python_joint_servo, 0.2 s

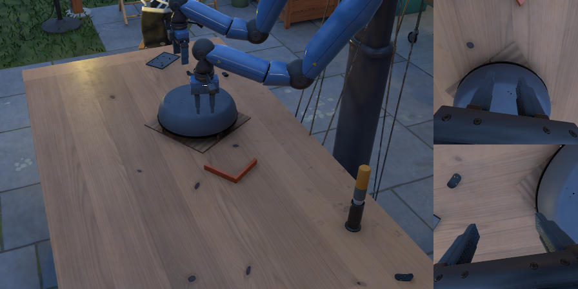R joints 30 17 98 0 -115 -30, 464 -439 931, 0 0 -100, 0 100 0, 94. L joints -31 24 84 1 -108 -75, 506 -43 917, 0 -1 -100, 96 -27 0, 38. Torso joints 729. Base. Camera 1007 1371 1855, -29 -76 -59, -93 36 -1
right.servo_j([0.525, 0.291, 1.708, 0.001, -2.000, -0.525])
right.gripper.move(0.094)
left.servo_j([-0.540, 0.426, 1.458, 0.012, -1.878, -1.301])
left.gripper.move(0.038)
torso.move(0.729)
base.move(0.000, 0.000, 0.000)

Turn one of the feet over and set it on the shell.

left.servo_j([-0.453, 0.369, 1.535, 0.006, -1.903, -1.129])
left.gripper.move(0.035)
